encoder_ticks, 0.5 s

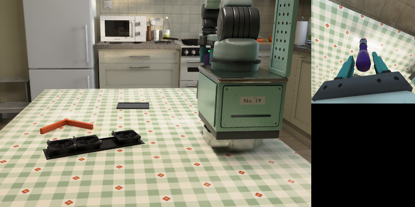R joints 97 37 4 102 -3 41 -122, -36 -519 207, 0 0 -100, -50 87 0, 54. Camera 362 1009 400, -10 -96 -25, -100 10 1
3150,2467,2088,3212,2014,2515,661,54

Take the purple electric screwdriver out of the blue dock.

3149,2511,2085,3220,2010,2461,664,54
